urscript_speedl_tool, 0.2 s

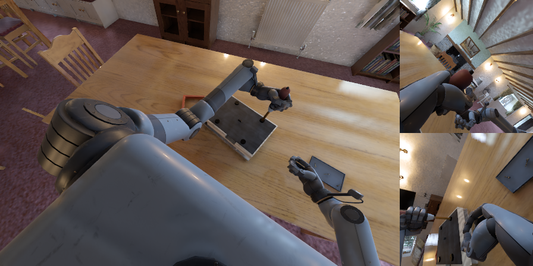R 362 539 162, -74 -2 67, 55 56 62, 0, tips 17 39 107, 24 50 109, 6 44 72, -13 41 65. L 321 414 312, 9 0 -100, -100 2 -9, 0, tips 38 -57 105, 24 -36 71, 6 -35 70, -12 -31 65. Base. Head 35 62. Camera 650, 0 88 47, 100 0 0

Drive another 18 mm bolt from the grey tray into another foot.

speedl(in_tool([0.000, 0.000, 0.000, 0.00, 0.00, 0.00]), a=5) # right
rq_move(255) # right
set_thumb([0.000, -0.024, 0.002]) # right
set_index([0.005, 0.039, 0.000]) # right
set_middle([0.000, 0.000, 0.005]) # right
set_ring([0.000, 0.000, 0.005]) # right
speedl(in_tool([0.013, 0.000, -0.003, 0.00, 0.00, 0.00]), a=5) # left
rq_move(255) # left
set_thumb([0.000, 0.000, 0.000]) # left
set_index([0.000, 0.000, 0.000]) # left
set_middle([0.000, 0.000, 0.000]) # left
set_ring([0.000, 0.000, 0.000]) # left
set_base([0.000, 0.000, 0.00])
set_head([0.00, 0.00])
